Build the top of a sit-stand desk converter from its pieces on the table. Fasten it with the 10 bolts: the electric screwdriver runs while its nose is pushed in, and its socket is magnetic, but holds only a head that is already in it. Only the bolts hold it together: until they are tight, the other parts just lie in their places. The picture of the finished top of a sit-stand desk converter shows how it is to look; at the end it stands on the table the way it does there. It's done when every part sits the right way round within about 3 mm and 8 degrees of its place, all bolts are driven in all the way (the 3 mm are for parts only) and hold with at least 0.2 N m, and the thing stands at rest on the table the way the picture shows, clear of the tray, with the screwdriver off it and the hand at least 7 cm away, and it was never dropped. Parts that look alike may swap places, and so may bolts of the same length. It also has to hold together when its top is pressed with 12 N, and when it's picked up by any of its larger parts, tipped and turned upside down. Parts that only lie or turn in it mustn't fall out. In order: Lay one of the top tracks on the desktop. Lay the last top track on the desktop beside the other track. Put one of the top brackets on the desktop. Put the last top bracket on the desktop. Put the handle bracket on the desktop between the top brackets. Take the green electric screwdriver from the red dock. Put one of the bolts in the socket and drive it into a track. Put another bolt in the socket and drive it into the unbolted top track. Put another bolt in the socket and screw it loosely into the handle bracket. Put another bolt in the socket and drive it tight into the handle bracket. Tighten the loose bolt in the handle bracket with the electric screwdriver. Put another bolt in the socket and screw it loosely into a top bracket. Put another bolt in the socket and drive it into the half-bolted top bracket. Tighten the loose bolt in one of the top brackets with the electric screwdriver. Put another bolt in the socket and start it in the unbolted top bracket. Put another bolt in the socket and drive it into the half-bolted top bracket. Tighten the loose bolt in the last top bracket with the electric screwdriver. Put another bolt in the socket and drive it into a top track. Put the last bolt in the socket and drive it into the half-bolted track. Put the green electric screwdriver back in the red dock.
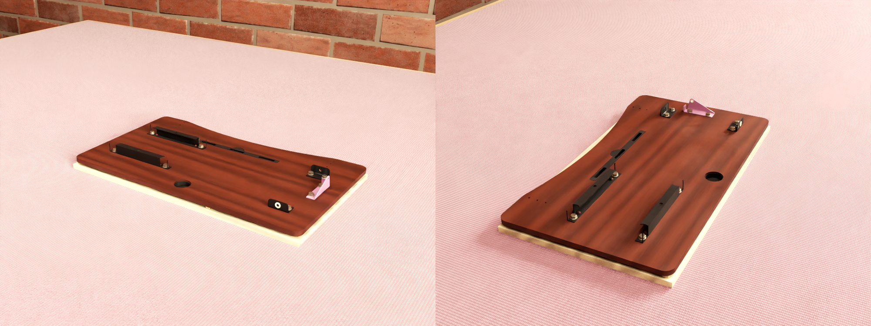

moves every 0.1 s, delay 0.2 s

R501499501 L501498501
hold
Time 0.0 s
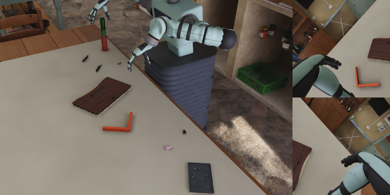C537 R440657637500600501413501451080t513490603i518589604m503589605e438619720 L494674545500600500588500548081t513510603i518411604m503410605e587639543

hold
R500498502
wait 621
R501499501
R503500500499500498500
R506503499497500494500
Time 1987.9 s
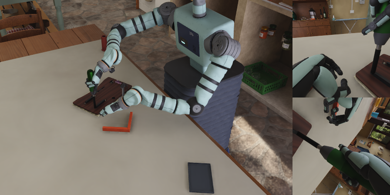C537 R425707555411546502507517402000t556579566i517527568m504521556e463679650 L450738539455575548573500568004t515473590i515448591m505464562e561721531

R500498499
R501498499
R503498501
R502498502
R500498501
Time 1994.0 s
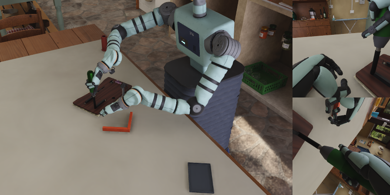C537 R425709555412547502507516402000t557579566i517527568m504521556e463680650 L451738539455575548573500568004t515473590i515448591m505464562e561720531

R499391499
R501444500
R503547500
R501565500e507535500
R501525501 L499499500
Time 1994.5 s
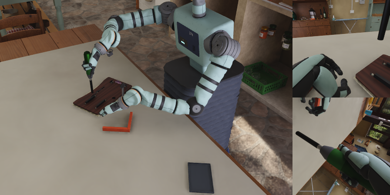C537 R424685555411546502507517402000t557579566i517527569m504521556e460668649 L451738539455575548573500568004t515473590i515448591m505464562e561720531

hold
R503495501
hold
hold
hold
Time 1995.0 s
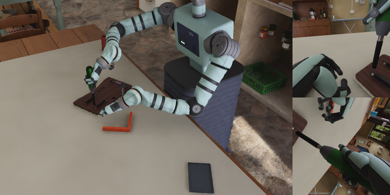C537 R424702555411546502506517402000t557579566i517527568m504521556e462676649 L450738539455575548573500568004t515473590i515448591m505464562e561721531

hold
hold
hold
hold
hold
hold
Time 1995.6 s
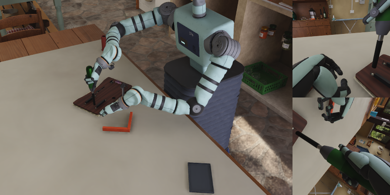C537 R424702555411546502506517402000t557579566i517527568m504521556e462676649 L450738539455575548573500568004t515473590i515448591m505464562e561721531

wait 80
L501497500
L501494500
R502496501 L502490500
R502494501 L504484499499501500500
R501491501 L507479497498501499500e499495491
R501487501 L514478493497501497500
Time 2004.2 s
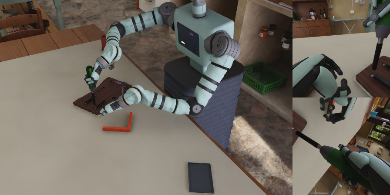C537 R424701555411546502507517402000t557579566i517527568m504521556e462676649 L451735539455575548573500568004t515473590i515448591m505464562e560720531

R502484500 L522479488494502496500
R502481500 L529482483492503495500
R502477500 L533484479491503494500
R502475501 L536485478490504494500
R502475501 L537485478490504493500
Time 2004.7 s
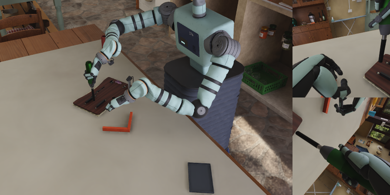C537 R424694555411546502507517402000t557579566i517527568m504521556e461673649 L462725532462583541576502565005t515473590i515448591m505464562e564719524

R501475501 L537485477490504492500
R501478501 L537486477490504492500
R502481501 L537486478490504492500
R502485501 L536486478490504492500
R501488501 L536486478490504492500
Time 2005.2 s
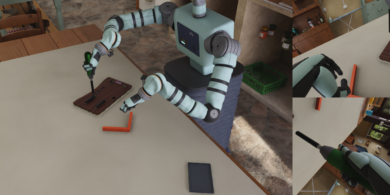C537 R424682555411546502507517402000t557579566i517527568m504521556e460667649 L482718519476593526581505559005t515473590i515448591m505464562e575716513

R501492501 L537486477491504492500
R501495501 L537486477491504492500
R501496501 L536486478491504492500
L532487481492504492500
L527490485494503493500
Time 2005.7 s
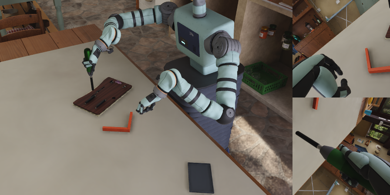C537 R424679555411546502507517402000t557579566i517527568m504521556e459664648 L502712506490599510585503552005t515473590i515448591m505464562e588708502

L519492489495502495500
L511494494497501497500
L505496498
hold
hold
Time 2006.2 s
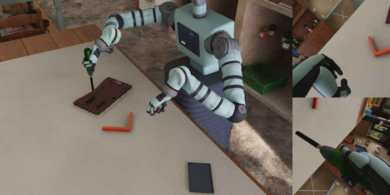C537 R424678555411546502507517402000t557579566i517527568m504521556e459664648 L513708499499600501588500548005t515473590i515448591m505464562e597700496

hold
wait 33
B494495500
B484486500
B475478499
B467471499
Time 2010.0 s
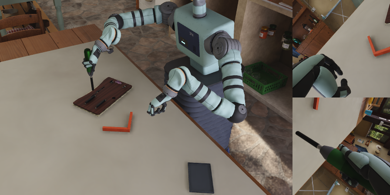C537 R425679555411546502507517402000t557579566i517527568m504521556e460664650 L514709500500600501588500548005t515473590i515448591m505464562e598700497

B460465499
B455462499
B454461498
B455461498
B459464499
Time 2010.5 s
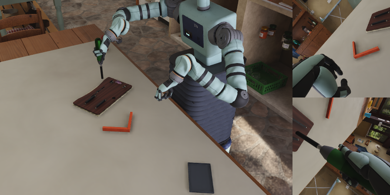C537 R434678584411546502506517402000t557579566i517527568m504521556e468664674 L523708528499600501588500548005t515473590i515448591m505464562e606700520

B465469499
B472476499
B481484500
B491492500
hold
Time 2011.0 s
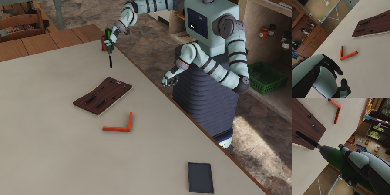C537 R443678610411546502506516401000t557579566i517527568m504521556e478664700 L531707553500600500588500547005t515473590i515448591m505464562e614700547

hold
hold
hold
hold
hold
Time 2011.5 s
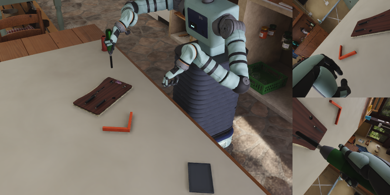C537 R443679610411546503506517402000t557579566i517527568m504521556e479664703 L531708554500600501588500547005t515473590i515448591m505464562e615700549

hold
hold
hold
hold
hold
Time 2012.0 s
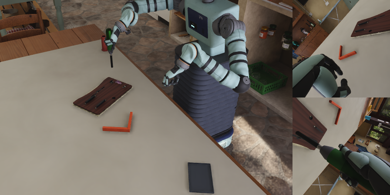C537 R443679610411546503506517402000t557579566i517527568m504521556e479664703 L531708554500600501588500547005t515473590i515448591m505464562e616700549

R501497504
R500498508500501500500
R498498513500502500500
R497498519500502499500
R496498525500503499500
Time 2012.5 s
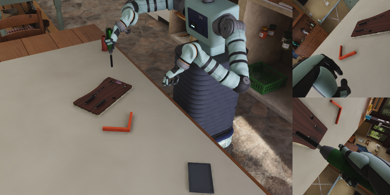C537 R443678612411545504505517402000t557579566i517527568m504521556e479664705 L532708554499600501588500547005t515473590i515448591m505464562e616700549

R495497531500504500500
R494497537499505500500
R493497540499505499500
R492498542500505499500
R492498543500506500500
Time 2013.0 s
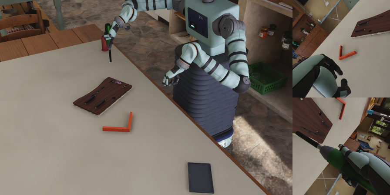C537 R440678628411546509498516401000t557579566i517527568m504521556e478664717 L531708554499600501588500547005t515473590i515448591m505464562e616700549

R493498542500506500500
R493497542500506499500
R492497543501506499500
R492497543501505499500
R493498542500505500500
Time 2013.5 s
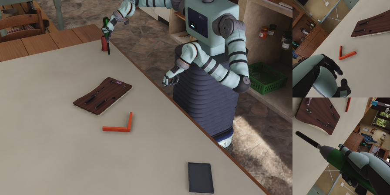C537 R435678652413546518488516402000t557579566i517527568m504521556e481662737 L531708554499600501588500547005t515473590i515448591m505464562e616700549

R494498542500506500500
R493498542500506499500e516485528
R492498541500506499500
R492498541500506500500
R492499541500505500500
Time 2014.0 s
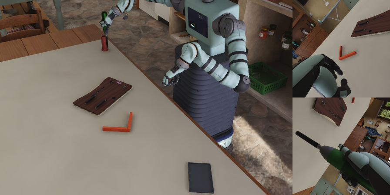C537 R430678675415546526479516404000t557579566i517527568m504521556e489656755 L531708554499600501588500547005t515473590i515448591m505464562e616700550

R493498541500505499500
R494497541500506499500
R493497542500506500500
R493497541500505500500
R493497541500505499500
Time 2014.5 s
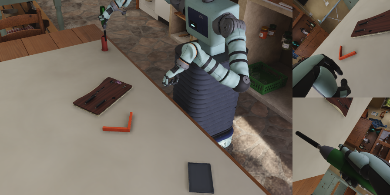C537 R425678698418546535469516406000t557579566i517527568m504521556e500646768 L531708554500600501588500547005t515473590i515448591m505464562e616700550

R492497541500506499500
R493498539500505500500
R495499536500505500500
R497500530500504500500
R498501524500503500500
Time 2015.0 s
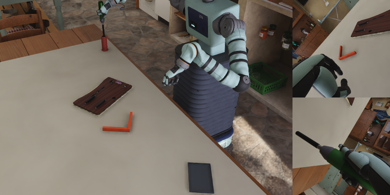C537 R420679721422546542460516410000t557579566i517527568m504521556e511635775 L531708554500600501588500547005t515473590i515448591m505464562e616700550

R499502517500502499500
R500502512500502499500
R501502506
R501501502
R502500500
